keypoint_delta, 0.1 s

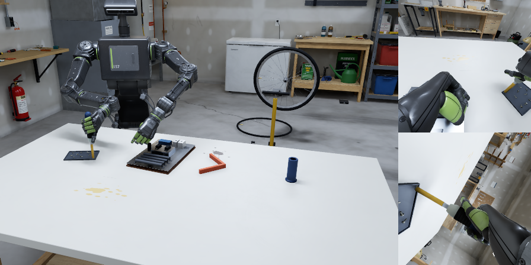R -544 566 1474, -88 27 -40, 43 9 -90, 0, tips 65 97 77, 21 32 76, 5 28 64, -11 28 62, -27 38 70. L -299 619 1486, -62 77 13, 9 -10 99, 0, tips 21 -44 80, 17 -47 124, 6 -44 74, -10 -40 66, -22 -38 60. Base. Camera 1476, 0 36 93, 100 0 0

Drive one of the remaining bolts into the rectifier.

R500498499498500504502501495t499499502i500500496m500502495r500502495l500501498 L500500500500500500500500500t500500500i500500500m500500501r500500500l500500500 B500500500
